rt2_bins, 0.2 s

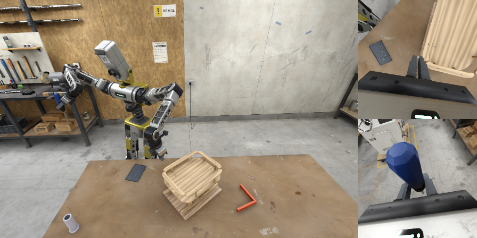R 403 -305 438, 43 -67 -60, -84 -54 0, 32. L 330 518 261, -24 0 -97, 32 94 -8, 6. Base. Camera 880 1003 944, -72 -47 -51, -52 85 -4

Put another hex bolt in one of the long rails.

0 128 128 128 128 128 128 204 115 148 114 142 145 150 255 128 128 128
